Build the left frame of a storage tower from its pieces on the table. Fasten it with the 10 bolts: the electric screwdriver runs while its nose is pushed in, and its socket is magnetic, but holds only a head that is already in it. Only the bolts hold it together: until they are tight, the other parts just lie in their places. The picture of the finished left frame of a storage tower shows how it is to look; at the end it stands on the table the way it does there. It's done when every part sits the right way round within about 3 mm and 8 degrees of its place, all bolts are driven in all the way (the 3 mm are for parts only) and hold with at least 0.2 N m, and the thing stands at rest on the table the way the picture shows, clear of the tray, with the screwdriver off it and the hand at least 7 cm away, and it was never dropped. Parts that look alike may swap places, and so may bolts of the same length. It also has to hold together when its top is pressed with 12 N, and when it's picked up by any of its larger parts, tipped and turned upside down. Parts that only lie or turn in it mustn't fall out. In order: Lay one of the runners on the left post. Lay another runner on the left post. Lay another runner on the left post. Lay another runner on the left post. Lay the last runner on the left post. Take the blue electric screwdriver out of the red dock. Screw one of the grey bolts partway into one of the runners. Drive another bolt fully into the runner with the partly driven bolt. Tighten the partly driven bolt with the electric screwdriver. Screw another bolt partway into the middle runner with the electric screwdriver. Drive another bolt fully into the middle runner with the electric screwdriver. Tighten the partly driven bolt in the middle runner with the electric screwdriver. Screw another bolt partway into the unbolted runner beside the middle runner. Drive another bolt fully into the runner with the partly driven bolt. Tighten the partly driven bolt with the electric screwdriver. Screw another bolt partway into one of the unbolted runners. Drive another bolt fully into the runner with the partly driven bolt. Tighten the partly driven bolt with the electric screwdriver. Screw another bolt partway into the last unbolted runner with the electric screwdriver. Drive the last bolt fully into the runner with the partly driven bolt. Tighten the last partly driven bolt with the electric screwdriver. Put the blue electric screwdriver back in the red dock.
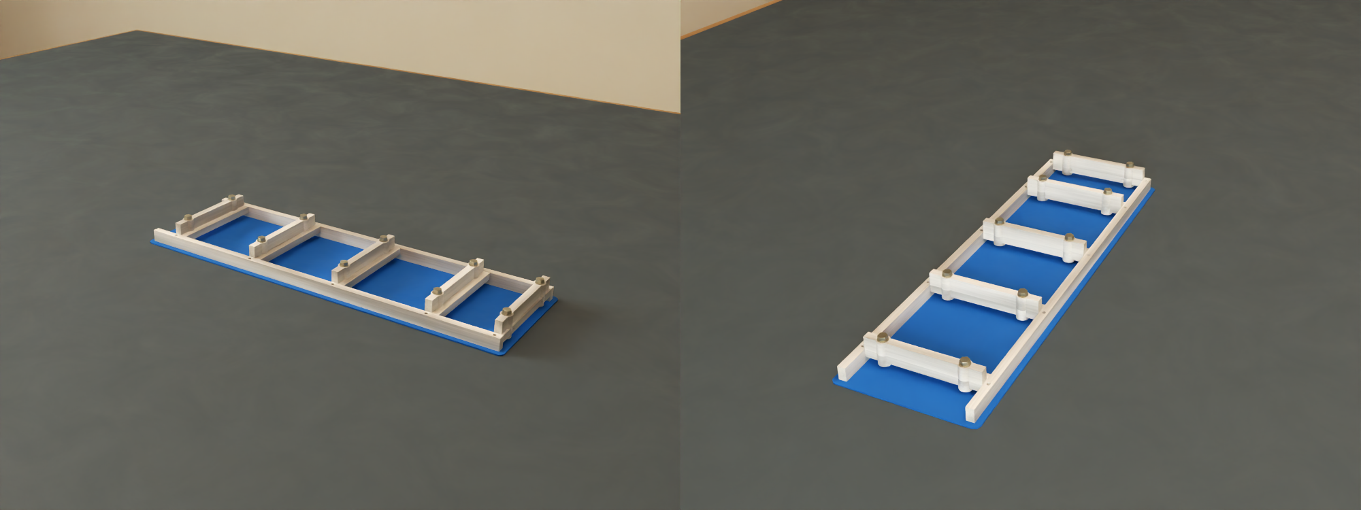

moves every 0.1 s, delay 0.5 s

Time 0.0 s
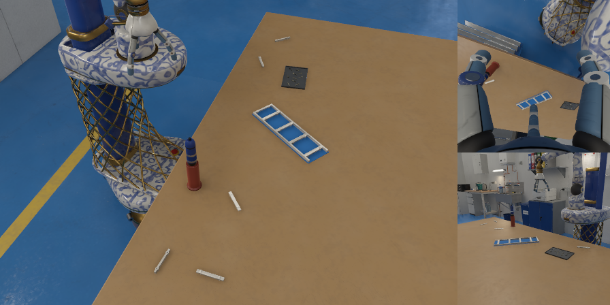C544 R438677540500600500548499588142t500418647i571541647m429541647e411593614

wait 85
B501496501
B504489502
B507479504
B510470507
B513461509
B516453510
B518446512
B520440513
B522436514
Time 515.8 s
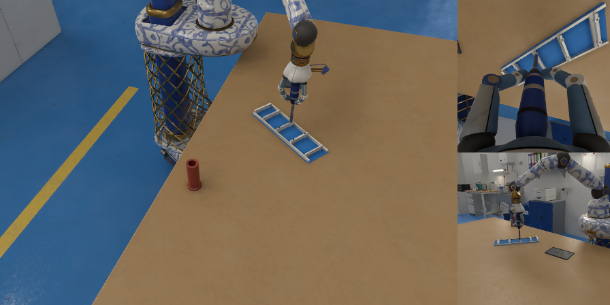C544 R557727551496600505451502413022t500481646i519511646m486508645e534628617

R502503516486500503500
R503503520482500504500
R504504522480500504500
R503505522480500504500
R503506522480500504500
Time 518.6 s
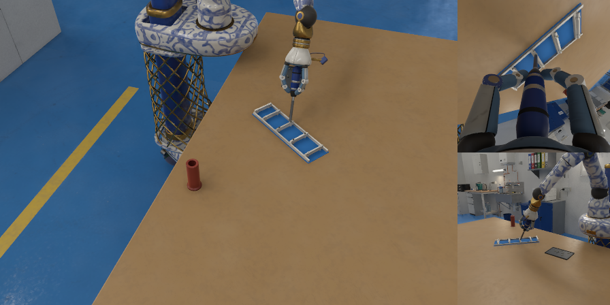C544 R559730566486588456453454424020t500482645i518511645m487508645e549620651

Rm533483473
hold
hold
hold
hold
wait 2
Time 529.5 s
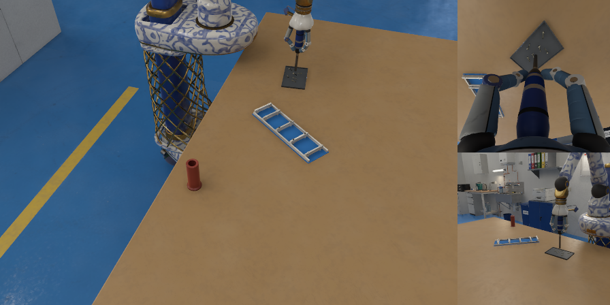C544 R569723625498600497600502500020t500482645i518511645m487508645e524600652

R498506500t499529482
R498504500t499529482
R499502500t499528482
Rt499528482
Rt499528482
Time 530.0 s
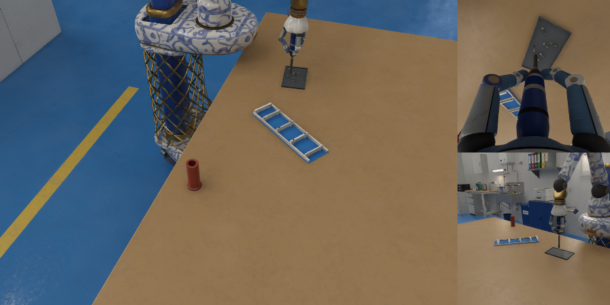C544 R564725623497600498593502463020t500482645i518511645m487508645e524600652

Rt499529482
Rt499529482
Rt499528482
Rt499528482
Rt499529482
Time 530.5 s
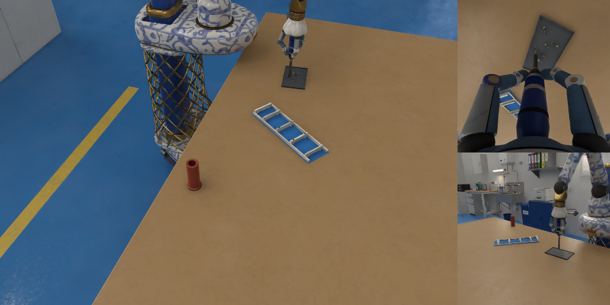C544 R564728623497600497592502461020t500482645i518511645m487508645e525601652

Rt499529482
Rt499529482
Rt499528482
Rt499528482
Rt499529482
Rt499529482
Rt499529482
Rt499529482
Rt499529482
Rt499529482i466477472
Rt499529482
Rt499529482
Rt499529482
Rt499529482
Rt499529482
Rt499529482
Rt499529482
Rt499529482m532483475
Rt499529482
Rt499529482
Rt499529482
Rt499529482
R500498500t499529482
R502495500501499500500t499529482
R505492502501497500500t499529482
R508490504500491500500t499529482
R510490505500485500500t499529482
R513492506500478500500t499529482
R514496506501473500500t499529482
R514498507501470500500t499529482
R514498506500469499500t499529482
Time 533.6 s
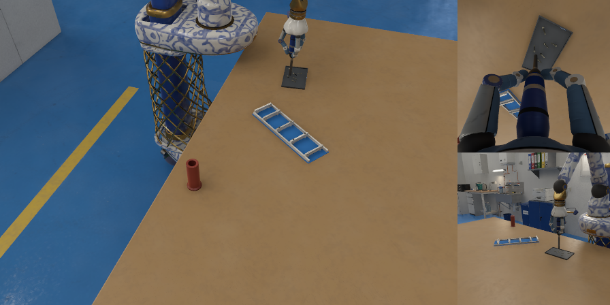C544 R564727623497600498593502462020t500482645i519511645m487509645e525600652

R514499507500468499500t499529482m532482475
R514500507500469500500t499529482
R513500507500471500500t499529482
R512501507499474500500
R509504506499479499500
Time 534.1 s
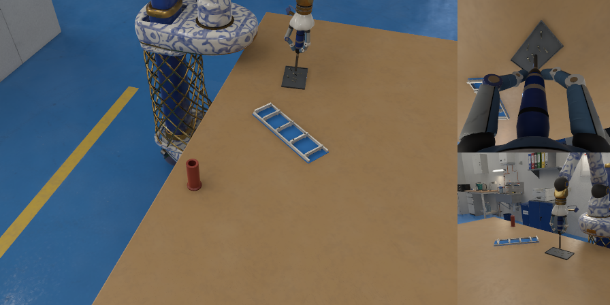C544 R571723625498600497600502497020t500482645i519511645m487509645e525600652

R507507505500485499500
R504508502500492500500
R502507501
R501505501
R500502500
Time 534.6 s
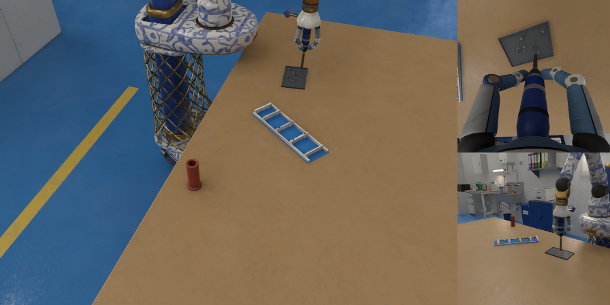C544 R578724629500600496584502554020t500482645i519511645m487508645e527602650

R500500500
hold
hold
hold
hold
